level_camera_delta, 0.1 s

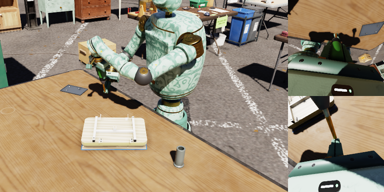R -182 768 1499, -16 67 -73, -98 1 22, 2. L -196 637 1435, 8 93 37, -77 -18 62, 33. Base. Camera 849, 3 47 88, 100 -6 0

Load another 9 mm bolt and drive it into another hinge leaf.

R500499500499500500498 L500501501501506502490 B500500500
